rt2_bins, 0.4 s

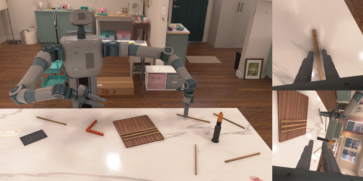R 651 37 1054, 0 91 -42, 1 42 91, 24. L 532 693 777, 0 0 -100, -74 67 0, 24. Base. Camera 1899 -186 1775, -84 29 -45, 31 95 3

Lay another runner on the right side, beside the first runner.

0 128 128 128 128 128 128 207 128 129 126 128 128 128 254 128 128 128
